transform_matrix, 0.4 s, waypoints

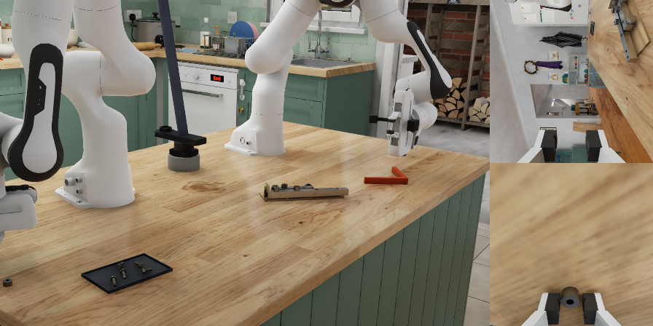R 148 -752 777, 0 0 -100, 49 87 0, 20. L 540 318 933, 0 -100 0, 0 0 -100, 26. Camera 1260 -1361 1295, -58 77 -27, 79 61 3
right matrix: -0.874 0.485 0.002 0.148 0.485 0.874 -0.002 -0.752 -0.003 0.000 -1.000 0.777; gripper: 0.020
left matrix: -1.000 0.001 -0.003 0.540 0.003 -0.004 -1.000 0.318 -0.001 -1.000 0.004 0.933; gripper: 0.026

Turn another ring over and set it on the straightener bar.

right matrix: -0.875 0.485 0.003 0.148 0.485 0.875 -0.001 -0.752 -0.003 0.001 -1.000 0.779; gripper: 0.012
left matrix: -1.000 0.000 0.004 0.540 -0.004 0.003 -1.000 0.316 0.000 -1.000 -0.003 0.933; gripper: 0.031
